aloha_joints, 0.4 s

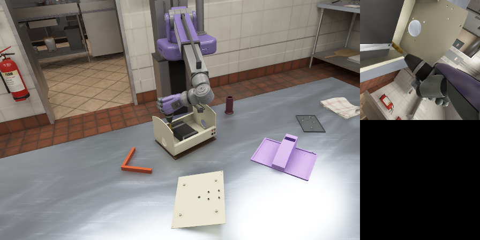R joints 12 75 209 -67 -105 15, 555 -303 170, -93 -33 -18, 37 -89 -26, 0, tips 37 65 102, 19 31 75, 5 29 74, -9 26 68, -19 28 64. Torso joints 692. Base. Camera 1535 -523 711, -81 26 -53, 34 94 -6
[0.217, 1.306, 0.209, -1.162, -1.824, 0.270, 0.00, 0.037, 0.065, 0.102, 0.019, 0.031, 0.075, 0.005, 0.029, 0.074, -0.009, 0.026, 0.068, -0.019, 0.028, 0.064, 0.692, 0.000, 0.000, 0.000]

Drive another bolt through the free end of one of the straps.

[0.217, 1.304, 0.208, -1.158, -1.821, 0.274, 0.00, 0.034, 0.075, 0.095, 0.019, 0.030, 0.052, 0.005, 0.029, 0.072, -0.008, 0.029, 0.053, -0.017, 0.029, 0.064, 0.692, 0.000, 0.000, 0.000]
